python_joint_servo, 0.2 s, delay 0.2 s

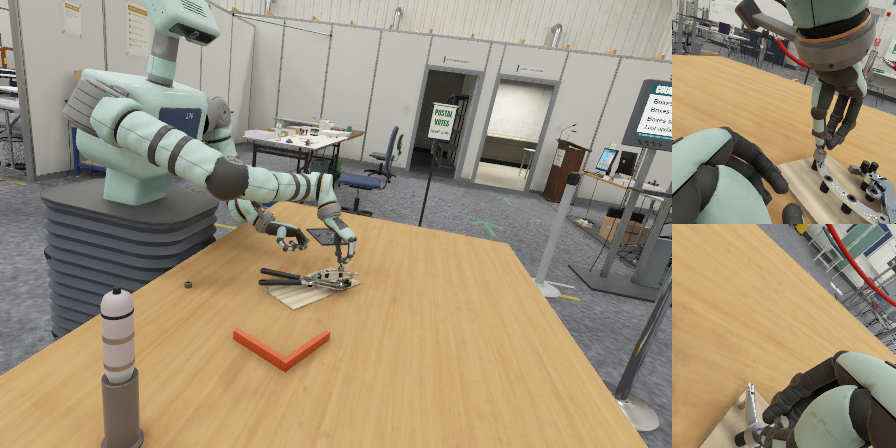R joints 80 16 -70 66 67 -109 132, 609 -14 56, 2 -4 -100, 87 -49 4, 0, tips 13 34 103, 19 47 105, 5 45 104. L joints 26 13 -51 109 -11 -85 156, 487 -16 53, 61 -61 -50, -70 -71 0, 5, tips 15 -27 90, 15 -52 91, 5 -37 62. Torso joints 205. Base. Camera 739 -945 449, -16 94 -30, 97 21 14
right.servo_j([1.400, 0.278, -1.225, 1.159, 1.171, -1.904, 2.297])
right.gripper.move(0.000)
right.move_thumb(0.013, 0.034, 0.103)
right.move_index(0.019, 0.047, 0.105)
right.move_middle(0.005, 0.045, 0.104)
left.servo_j([0.455, 0.225, -0.895, 1.905, -0.200, -1.488, 2.726])
left.gripper.move(0.005)
left.move_thumb(0.015, -0.027, 0.090)
left.move_index(0.015, -0.052, 0.091)
left.move_middle(0.005, -0.037, 0.062)
torso.move(0.205)
base.move(0.000, 0.000, 0.000)

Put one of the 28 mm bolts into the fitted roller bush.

right.servo_j([1.396, 0.265, -1.235, 1.147, 1.156, -1.902, 2.301])
right.move_thumb(0.013, 0.033, 0.103)
right.move_index(0.019, 0.046, 0.105)
